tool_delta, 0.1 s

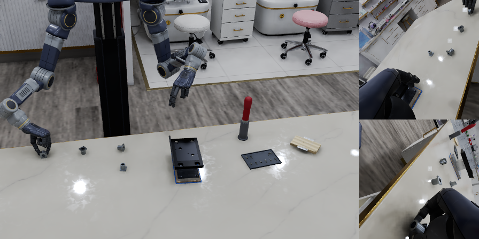R -562 1132 1374, 9 93 -37, 97 0 24, 6, tips 15 32 124, 16 61 126, 6 45 63, -10 43 56, -22 42 51. L 15 987 1586, -8 98 -15, 46 17 87, 96, tips 15 12 123, 24 -106 124, 6 -106 125, -10 -40 66, -21 -39 60. Base. Camera 1149, 1 57 82, 100 -2 0

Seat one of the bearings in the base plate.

R500499499500500500494t502517495i503483494m500500500r500500500l500500500 L501496501499502499491t500490501i500513501m500511500r500500500l499500500 B500500500
